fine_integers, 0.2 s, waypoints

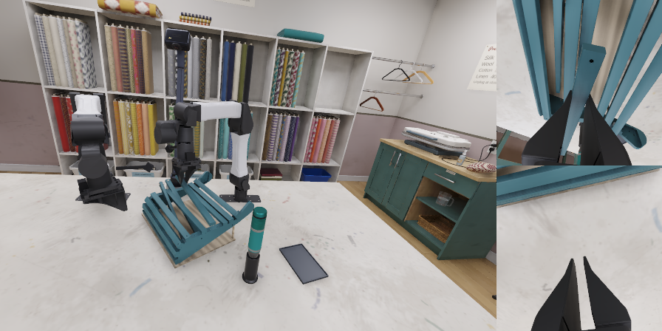R 356 -110 144, 4 10 -99, 86 51 9, 12. L 230 52 173, 24 8 -97, -43 90 -3, 18. Camera 990 135 556, -91 18 -37, 15 98 11
35622,-11020,14363,-15368,-27159,-1689,1173,23034,5178,17286,-6416,28196,344,1794

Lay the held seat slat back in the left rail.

35619,-11025,14356,-15350,-27167,-1685,1173,19471,5019,15351,-6931,28096,980,793
